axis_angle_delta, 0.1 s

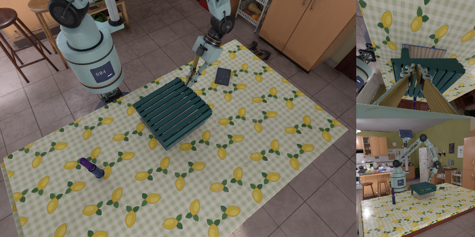R 522 356 195, 3 -52 -86, 100 6 0, 7. Base. Camera 1074 -116 1050, -40 29 -87, 58 82 0

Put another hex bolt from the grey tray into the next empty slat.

position: 0.0 0.0 0.0; rotation: 0.84 -0.30 0.44 0.1; gripper: 2.0
base: 0.0 0.0 0.0
